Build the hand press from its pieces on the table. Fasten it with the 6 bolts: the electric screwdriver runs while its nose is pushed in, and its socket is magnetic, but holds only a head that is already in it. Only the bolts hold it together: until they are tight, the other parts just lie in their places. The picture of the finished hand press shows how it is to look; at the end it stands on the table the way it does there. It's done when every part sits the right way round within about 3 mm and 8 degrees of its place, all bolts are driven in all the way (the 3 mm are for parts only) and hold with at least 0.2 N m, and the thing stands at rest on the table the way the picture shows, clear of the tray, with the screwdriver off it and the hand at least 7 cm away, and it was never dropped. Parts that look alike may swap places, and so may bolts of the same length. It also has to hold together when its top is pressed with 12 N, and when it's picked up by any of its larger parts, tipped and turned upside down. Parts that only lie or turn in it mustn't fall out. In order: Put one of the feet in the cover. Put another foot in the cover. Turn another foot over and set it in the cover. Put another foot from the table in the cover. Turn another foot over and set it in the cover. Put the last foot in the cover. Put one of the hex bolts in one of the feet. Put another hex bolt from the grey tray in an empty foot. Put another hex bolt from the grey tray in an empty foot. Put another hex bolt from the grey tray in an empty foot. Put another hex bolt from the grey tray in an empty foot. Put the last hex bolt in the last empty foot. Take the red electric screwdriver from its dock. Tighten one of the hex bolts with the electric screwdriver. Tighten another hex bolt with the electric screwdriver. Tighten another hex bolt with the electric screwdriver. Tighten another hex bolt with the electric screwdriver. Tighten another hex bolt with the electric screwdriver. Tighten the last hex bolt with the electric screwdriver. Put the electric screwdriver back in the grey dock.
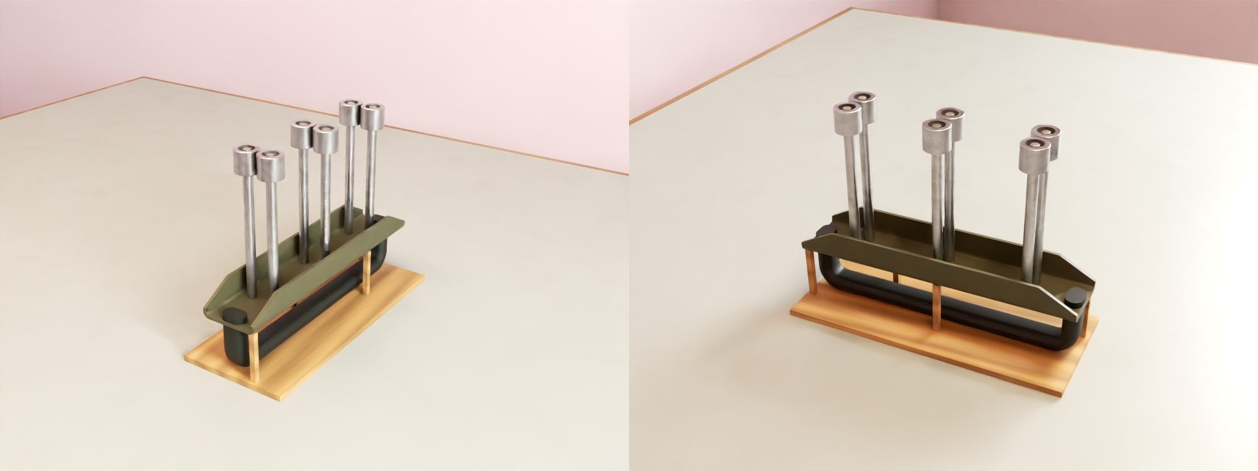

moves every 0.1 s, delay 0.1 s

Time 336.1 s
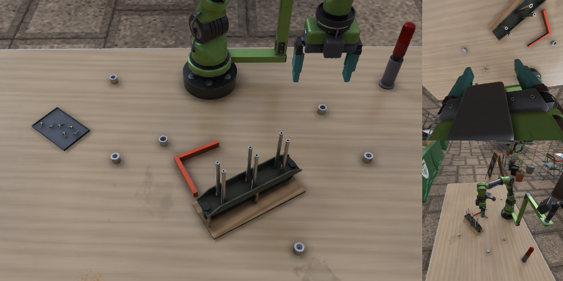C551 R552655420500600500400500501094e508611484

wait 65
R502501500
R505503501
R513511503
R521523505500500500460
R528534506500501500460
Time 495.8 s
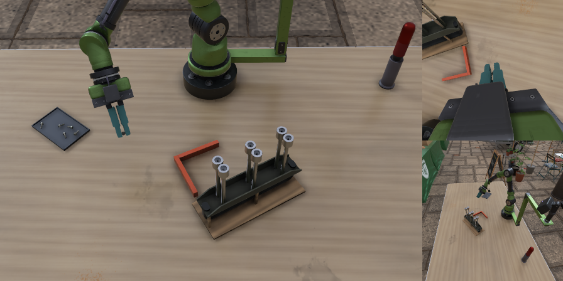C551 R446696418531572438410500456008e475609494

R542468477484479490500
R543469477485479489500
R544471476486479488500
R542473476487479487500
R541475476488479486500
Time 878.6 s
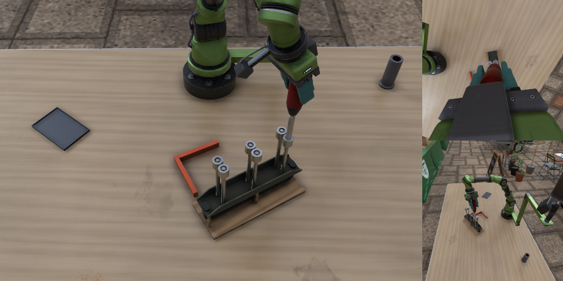C551 R539653407529594517549500413038e501616470

hold
R500504500
hold
hold
hold
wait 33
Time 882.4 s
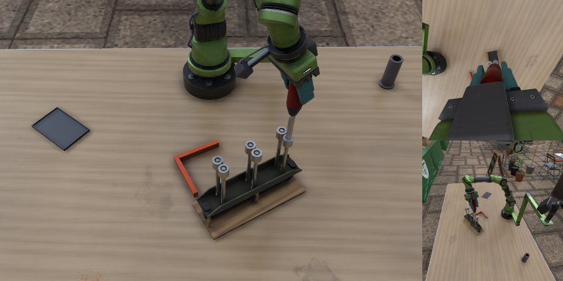C551 R539653407529594516549500413038e501616471

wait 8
R500503499
R500501499
R500498499
R501497499
R501496499
R500494500
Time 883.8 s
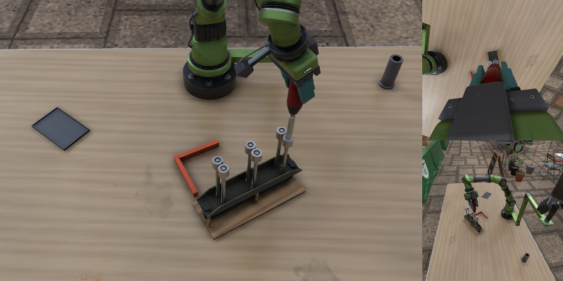C551 R539652407529594517549501413038e501616469

R501491503
R507491508
R516494516
R526499525500498500500
R534503533500497500500
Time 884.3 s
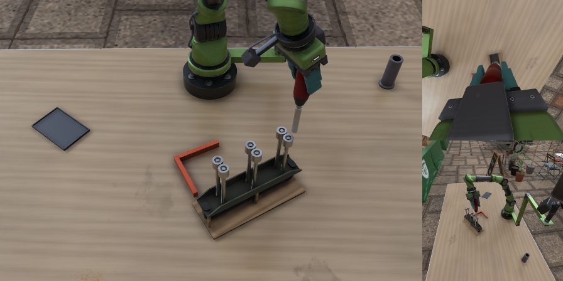C551 R546649414529594517550500413038e502614474

R536506537500496500500
R536508537500495500500
R535509537500494500500
R534509538500493500500
R534509539500493499500
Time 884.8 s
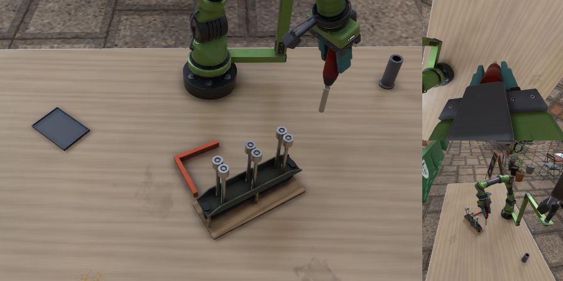C551 R567654436527594520559500419038e505610485

R534509538500493500500
R535508537501493500500
R537508535501493500500
R538508535500493500500e510503497
R537508536500493500500
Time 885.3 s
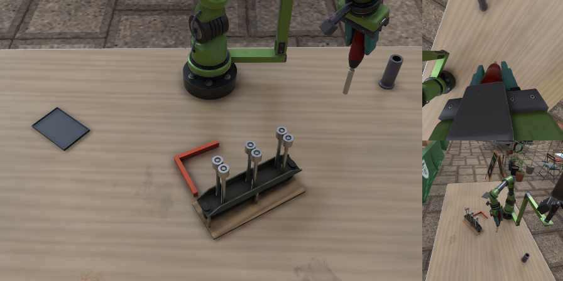C551 R584659454524594523568500427038e509610488

R535509537500494499500
R535510538500493499500
R535510539500493500500
R536508538500493500500
R536507537500493499500
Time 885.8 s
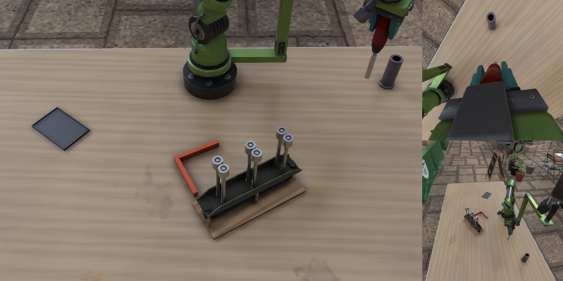C551 R603665474521594526577500436038e519613487

R536507535500493499500
R537508536500494500500
R538510536501495500500e533520495
R537511536501496500500
R534512532500497499500e532523498
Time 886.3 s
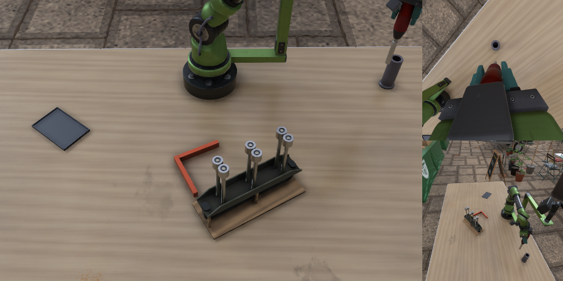C551 R625671496518594528584501446038e536622486

R528514527
R520514518e517516497
R510509511
R504504504
R501503501
